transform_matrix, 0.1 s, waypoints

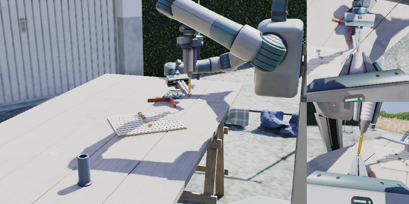R 482 -171 67, -62 72 -31, 76 65 0, 2. L 473 -160 200, 0 0 -100, -62 -78 0, 35. Base. Camera -41 1696 618, 34 -89 -29, -94 -35 -2
right matrix: -0.201 0.763 -0.615 0.482 0.238 0.647 0.724 -0.171 0.950 -0.001 -0.312 0.067; gripper: 0.002
left matrix: 0.785 -0.620 -0.002 0.473 -0.620 -0.785 -0.004 -0.160 0.000 0.005 -1.000 0.200; gripper: 0.035
base: 0.000 0.000 0.000

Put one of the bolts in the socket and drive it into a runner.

right matrix: -0.201 0.765 -0.612 0.479 0.237 0.644 0.728 -0.170 0.951 0.001 -0.310 0.069; gripper: 0.000
left matrix: 0.790 -0.613 0.000 0.473 -0.613 -0.790 0.000 -0.160 0.000 0.000 -1.000 0.200; gripper: 0.000
